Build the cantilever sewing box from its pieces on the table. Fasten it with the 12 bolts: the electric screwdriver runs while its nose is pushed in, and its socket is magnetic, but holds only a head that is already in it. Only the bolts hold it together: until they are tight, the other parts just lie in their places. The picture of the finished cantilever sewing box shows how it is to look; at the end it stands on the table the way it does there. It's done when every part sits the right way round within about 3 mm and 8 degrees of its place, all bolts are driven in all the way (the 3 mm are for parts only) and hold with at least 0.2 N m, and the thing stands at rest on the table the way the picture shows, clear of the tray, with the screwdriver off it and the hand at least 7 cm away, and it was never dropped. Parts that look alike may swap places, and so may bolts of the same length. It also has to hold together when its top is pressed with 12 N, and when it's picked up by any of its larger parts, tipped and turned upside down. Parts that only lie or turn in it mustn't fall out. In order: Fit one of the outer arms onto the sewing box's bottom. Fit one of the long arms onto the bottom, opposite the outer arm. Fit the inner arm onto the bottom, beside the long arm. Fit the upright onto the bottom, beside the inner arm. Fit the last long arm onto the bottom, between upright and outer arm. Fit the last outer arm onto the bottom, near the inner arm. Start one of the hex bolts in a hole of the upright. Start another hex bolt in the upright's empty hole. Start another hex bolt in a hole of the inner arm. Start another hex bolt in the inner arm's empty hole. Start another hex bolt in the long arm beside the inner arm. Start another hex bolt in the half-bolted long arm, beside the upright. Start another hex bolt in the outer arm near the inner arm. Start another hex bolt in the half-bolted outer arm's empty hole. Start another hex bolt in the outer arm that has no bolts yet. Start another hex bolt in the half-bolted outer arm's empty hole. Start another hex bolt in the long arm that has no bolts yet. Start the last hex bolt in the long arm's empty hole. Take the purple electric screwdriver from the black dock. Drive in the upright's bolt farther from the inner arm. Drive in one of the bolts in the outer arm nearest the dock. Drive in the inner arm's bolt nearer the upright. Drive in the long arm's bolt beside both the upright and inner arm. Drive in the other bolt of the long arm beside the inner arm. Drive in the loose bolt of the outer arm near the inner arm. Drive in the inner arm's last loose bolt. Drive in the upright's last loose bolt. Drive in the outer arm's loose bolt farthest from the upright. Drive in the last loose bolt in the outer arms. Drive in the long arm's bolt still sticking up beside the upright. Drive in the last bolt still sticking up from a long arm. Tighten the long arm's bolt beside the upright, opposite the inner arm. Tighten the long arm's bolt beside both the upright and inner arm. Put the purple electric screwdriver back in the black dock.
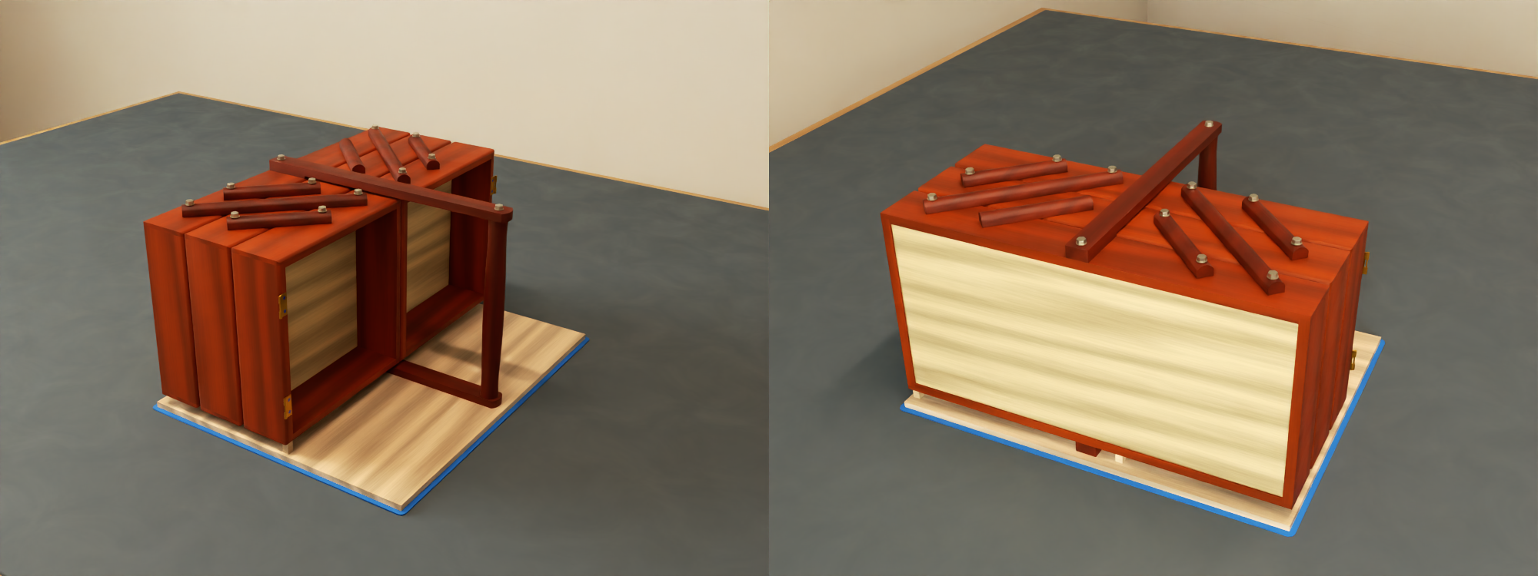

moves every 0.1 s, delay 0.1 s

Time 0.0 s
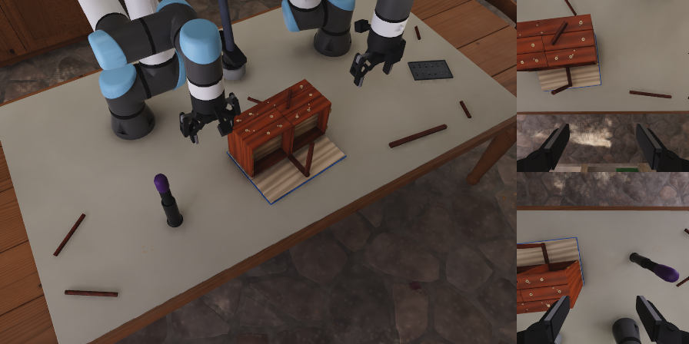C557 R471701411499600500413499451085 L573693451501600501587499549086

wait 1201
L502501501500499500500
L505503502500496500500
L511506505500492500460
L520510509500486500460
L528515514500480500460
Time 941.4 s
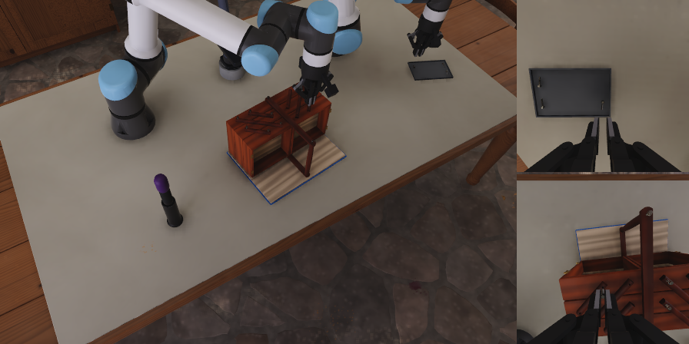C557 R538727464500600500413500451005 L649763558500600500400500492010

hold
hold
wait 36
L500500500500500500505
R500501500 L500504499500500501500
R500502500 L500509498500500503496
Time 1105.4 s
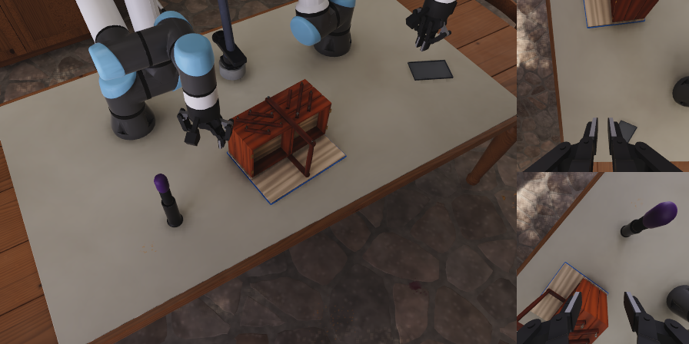C557 R463711410500600500401500516058 L619702495500600501451500587014

R458493469500469501500
R460493470500470502500
R464497474499474501500
R470503478499479501500
R478509484499484501500
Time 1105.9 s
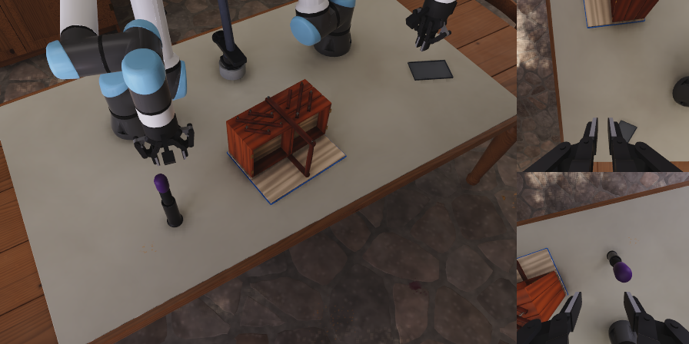C557 R441708394501600500409501459058 L619702495500600501451500587014

R488512490500490501500
R494512495499495501500
R498509498
R500505499
hold
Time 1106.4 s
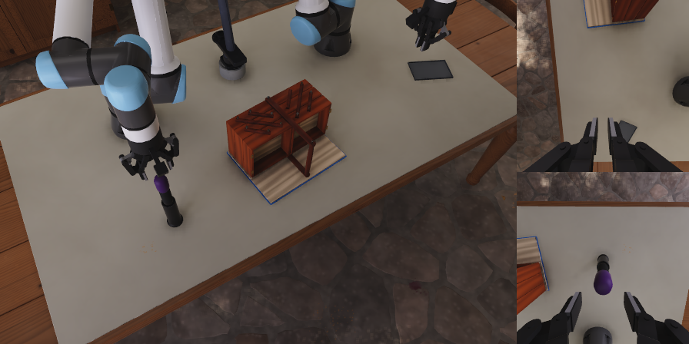C557 R437713392500600500413500450058 L619702495500600501451500587014

hold
hold
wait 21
R500501500
R500502500
R500504500
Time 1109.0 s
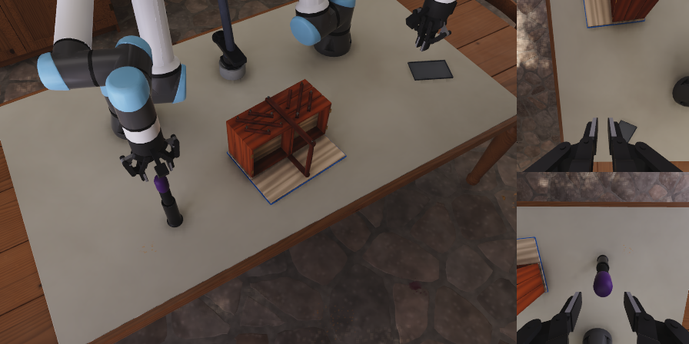C557 R437714392500600500413500450058 L619702495500600501451500587014

R500509500
R499514499
R500518499
R501520500
R501519501
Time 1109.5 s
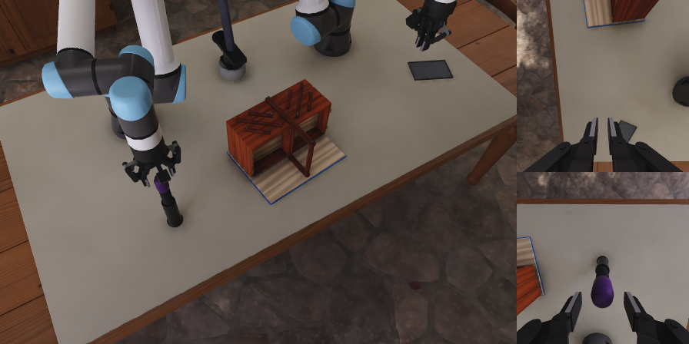C557 R437722391500600500413500450058 L619702495500600501451500587014

R500516500500500500500
R500511499
R499508500
R500505500
R500503500
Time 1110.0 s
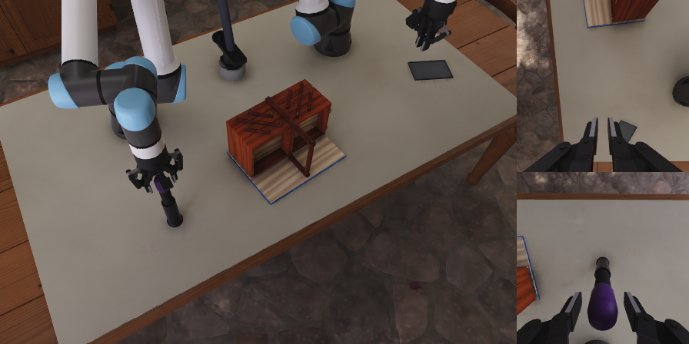C557 R437728391500600500413500450058 L619702495500600501451500587014

hold
hold
R500500500500500500460
R500500500500500500460
R500500500500500500460
R500501500500500500490
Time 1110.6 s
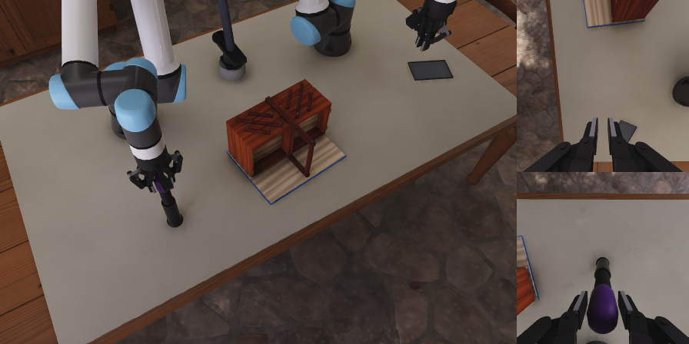C557 R437728391500600500413500450035 L619702495500600501451500587014

R500501500500500500490
R500501500500500500490
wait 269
R500500500
R500496501
R500491501
R500481500
R500471499
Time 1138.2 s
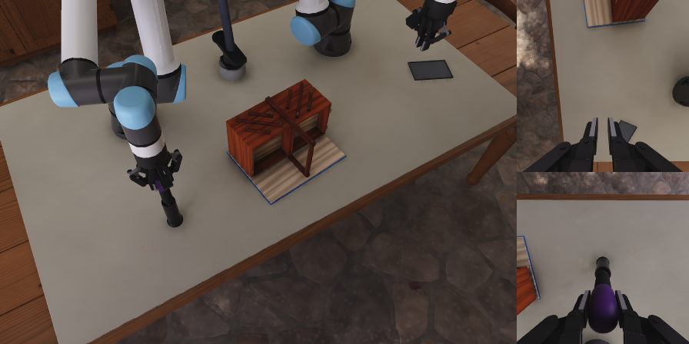C557 R437723392500600500413500450035 L619702495500600501451500587014

R500463500
R500459500
R500456500
R503456501501500500500
R510460503
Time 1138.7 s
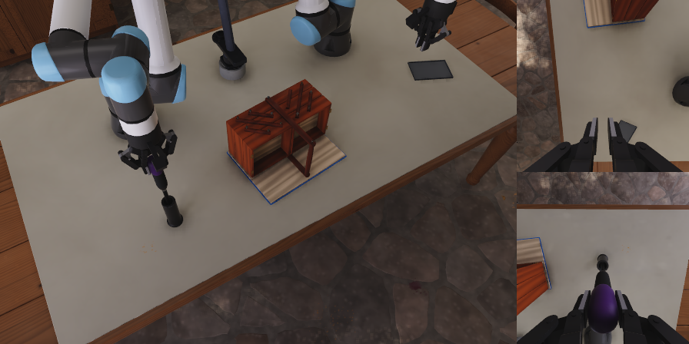C557 R438703392500600500413500450035 L619702495500600501451500587014

R518467507
R527475510
R536481514
R543486517
R547489519
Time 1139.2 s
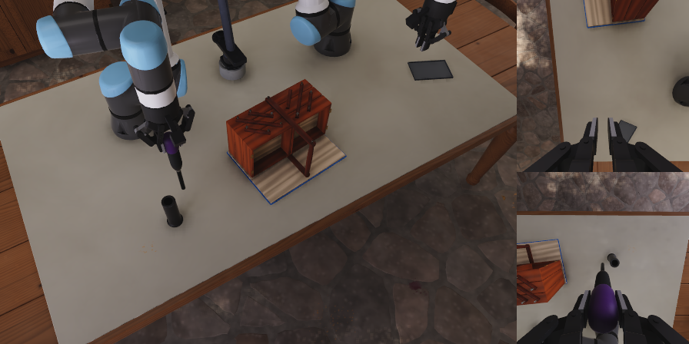C557 R456689399499600500413499450035 L619702495500600501451500587014

R549490519
R550490520
R549491519
R549491519
R548491519
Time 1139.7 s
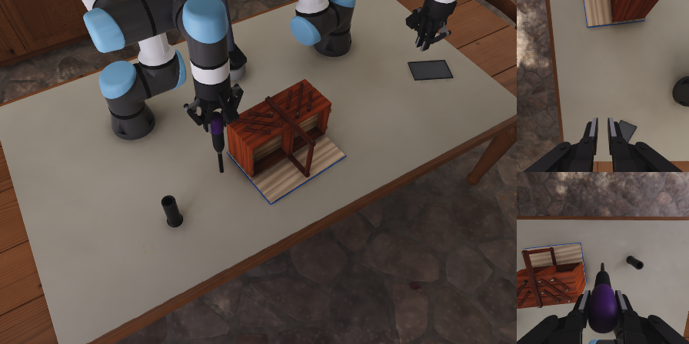C557 R480685408499600500413499450035 L619702495501600501451500587014

R549490519
R548491518501500499500
R549491518
R549491519
R549490520
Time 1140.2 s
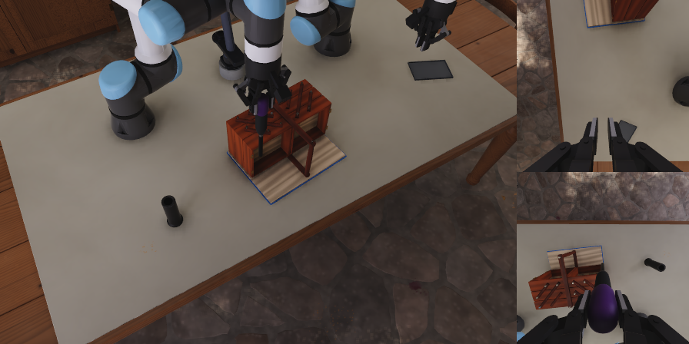C557 R509679419499600500413499451035 L619702495501600501451500587014

R548491519
R547492519
R545494518
R541496516
R533501512
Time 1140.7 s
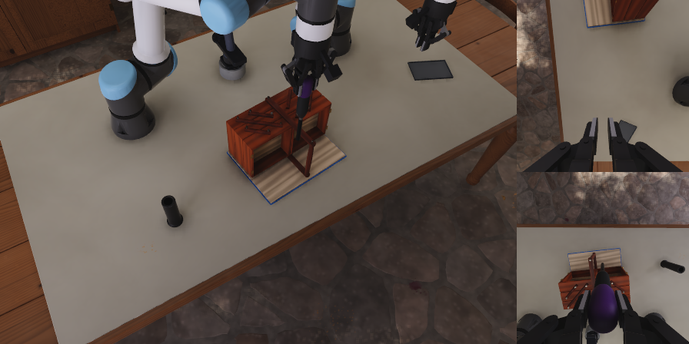C557 R531676428499600500413499451035 L619702495501600501451500587014

R523505509
R512508505
R506508502
R502506500
R500503500
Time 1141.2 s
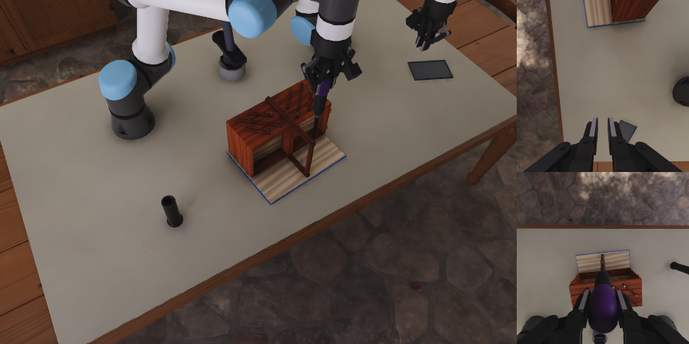C557 R538680431499600500413499450035 L619702495500600501451500587014

R499501500
hold
hold
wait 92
R500500500
R500501500
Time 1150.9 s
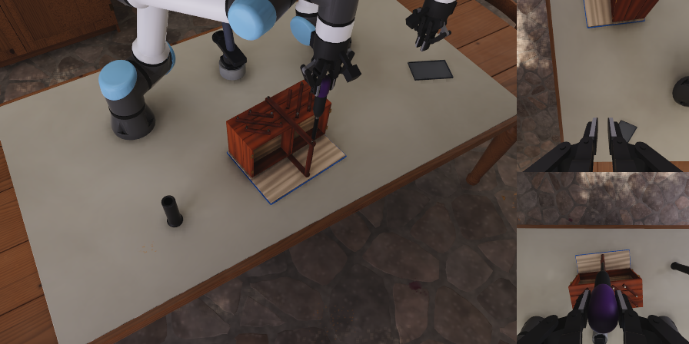C557 R538681431500600500413500450035 L619702495500600501451500587014

R500502500
R500502499
R500502499
R500502500
hold
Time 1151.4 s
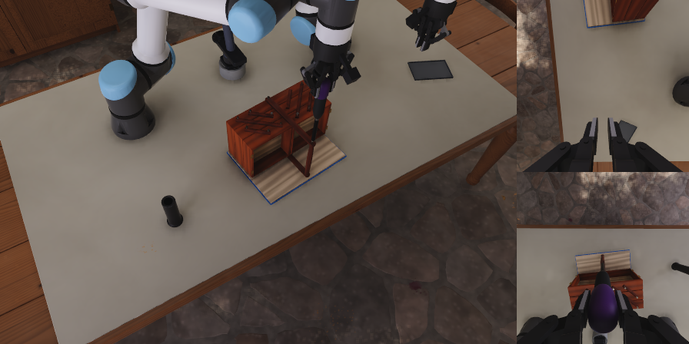C557 R538683431500600500413500450035 L619702495500600501451500587014

hold
R499499500
hold
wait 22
R500501500
R500504500
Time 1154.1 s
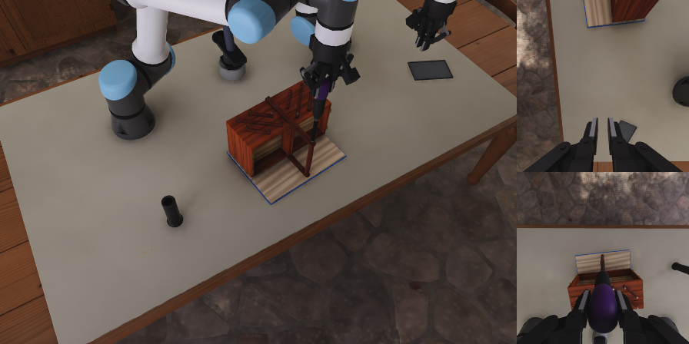C557 R538683431500600500413500450035 L619702495500600501451500587014

R500505500
R500505500
R500505500
R500504500
R501504500
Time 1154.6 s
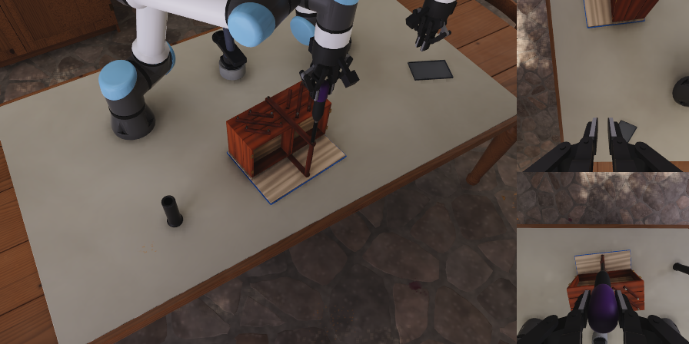C557 R538685431500600500413500450035 L619702495500600501451500587014

hold
R500504500
R500504500
hold
R500504500
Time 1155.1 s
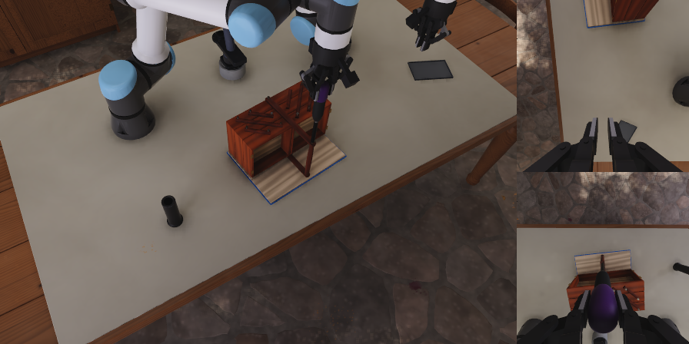C557 R538685431499600500413499450035 L619702495500600501451500587014

R500504500
R500504500
R500505500
hold
hold
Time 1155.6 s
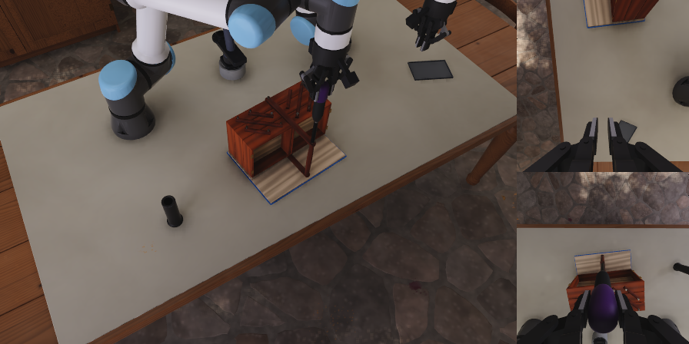C557 R538686431500600500413500450035 L619702495500600501451500587014

hold
hold
R500505500
hold
hold
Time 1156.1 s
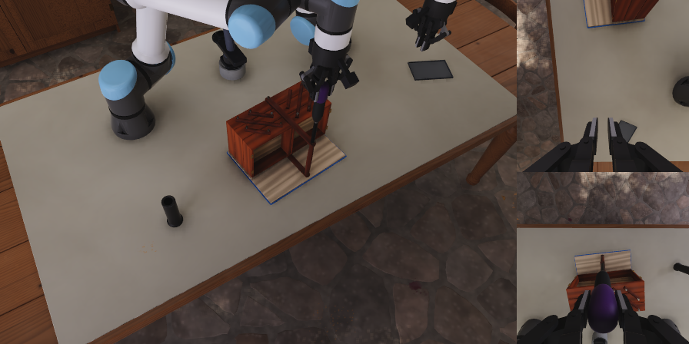C557 R538686431500600500413500450035 L619702495500600501451500587014

hold
hold
R500505500
hold
hold
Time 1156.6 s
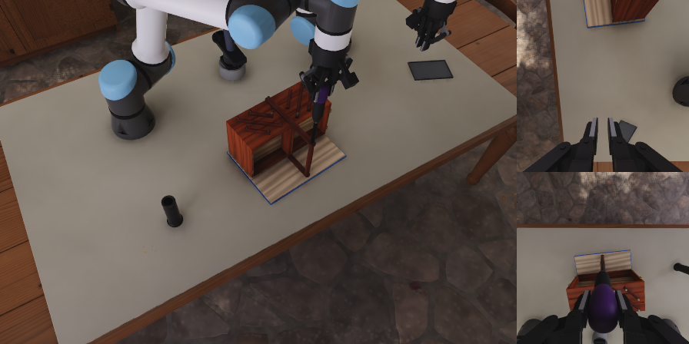C557 R538686431500600500413500450035 L619702495500600501451500587014

hold
hold
hold
R500505500
hold
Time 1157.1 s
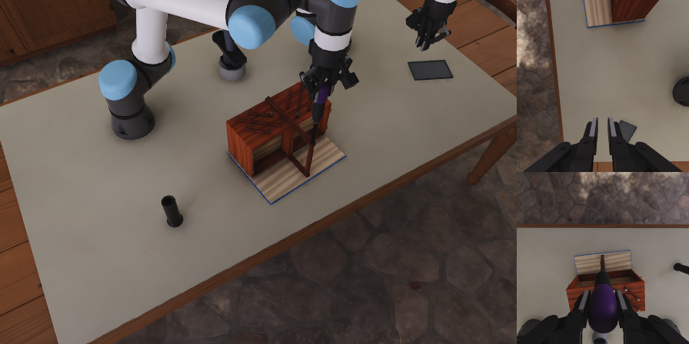C557 R538686431500600500413500450035 L619702495500600501451500587014

hold
hold
hold
hold
R500505500
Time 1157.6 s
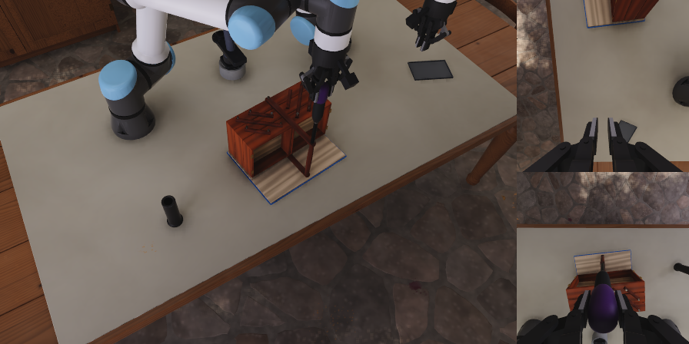C557 R538686431500600500413500450035 L619702495500600501451500587014

hold
hold
hold
hold
hold
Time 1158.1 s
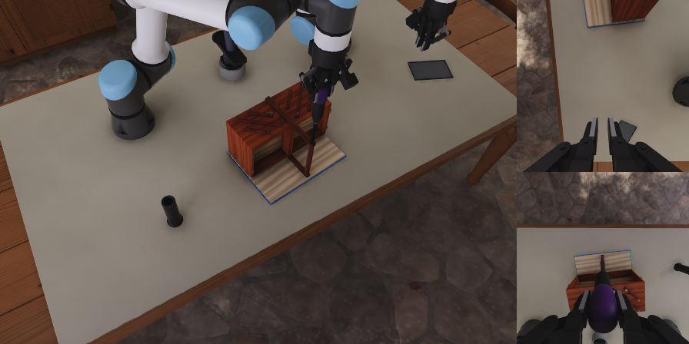C557 R538686431500600500413500450035 L619702495500600501451500587014

hold
hold
R501505500
hold
hold
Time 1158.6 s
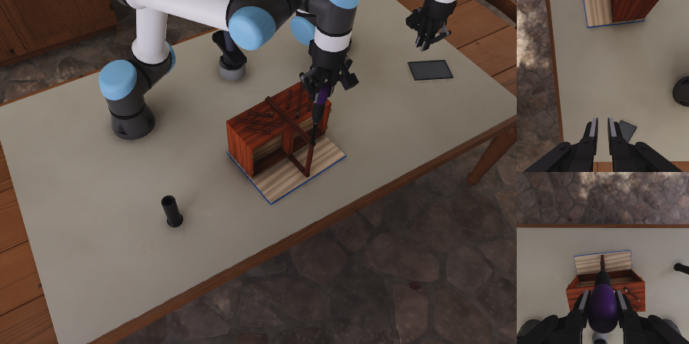C557 R538687431499600500413499450035 L619702495500600501451500587014

R500504500
hold
hold
R500505500
hold
hold
